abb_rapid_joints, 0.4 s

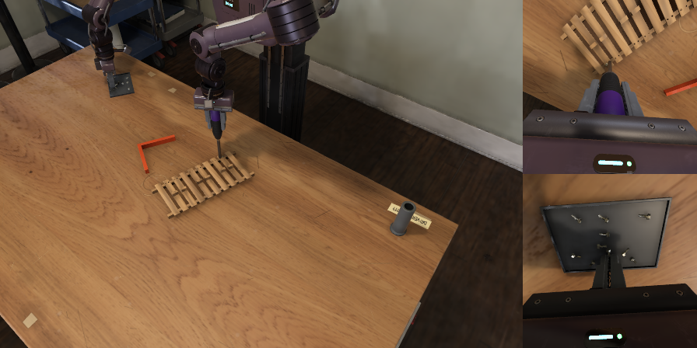R joints 36 90 -81 88 -41 -1 120, 301 -565 16, 6 -4 -100, 52 85 0, 2. L joints 106 22 -121 121 -61 1 36, 350 67 166, 0 0 -100, 51 -86 0, 31. Torso joints 777. Base. Camera 994 727 964, -53 -40 -75, -61 79 1
T_ROB_R: MoveAbsJ [35.6,90.1,-81.3,88.4,-40.7,-0.8,120.1], vmax, fine, tool0;
T_ROB_R: g_MoveTo 1.7;
T_ROB_L: MoveAbsJ [106.1,21.9,-120.8,120.9,-61.4,0.5,35.5], vmax, fine, tool0;
T_ROB_L: g_MoveTo 31.2;
Set_torso [776.9];
Set_base [0.0,0.0,0.0];

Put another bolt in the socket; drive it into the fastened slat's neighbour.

T_ROB_R: MoveAbsJ [35.6,90.0,-81.4,88.3,-40.6,-0.9,120.1], vmax, fine, tool0;
T_ROB_R: g_MoveTo 0.0;
T_ROB_L: MoveAbsJ [105.7,21.6,-121.1,120.6,-61.3,0.2,35.5], vmax, fine, tool0;
T_ROB_L: g_MoveTo 0.0;
Set_base [0.0,0.2,0.0];
